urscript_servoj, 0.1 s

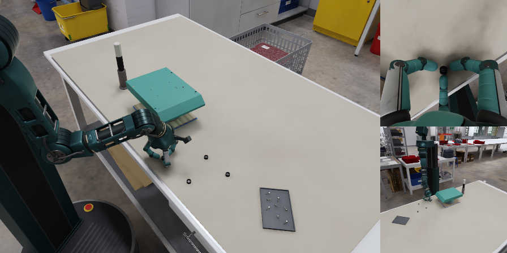R joints -35 3 106 23 -75 145, 355 246 -2, 0 0 -100, -33 -95 0, 28, tips 0 -22 137, 20 11 136, -19 11 136. Torso joints 646. Base. Camera 717 -390 813, -28 69 -67, 93 38 1
servoj([-0.6161, 0.0444, 1.8418, 0.4007, -1.3083, 2.5315])
rq_move(206)
set_thumb([0.000, -0.022, 0.137])
set_index([0.020, 0.011, 0.136])
set_middle([-0.019, 0.011, 0.136])
set_torso([0.646])
set_base([0.000, 0.000, 0.0000])

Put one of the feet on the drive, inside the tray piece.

servoj([-0.6162, 0.0445, 1.8384, 0.4008, -1.3073, 2.5310])
rq_move(217)
set_thumb([0.000, -0.018, 0.137])
set_index([0.016, 0.009, 0.136])
set_middle([-0.015, 0.009, 0.136])
set_base([0.000, 0.000, -0.0002])
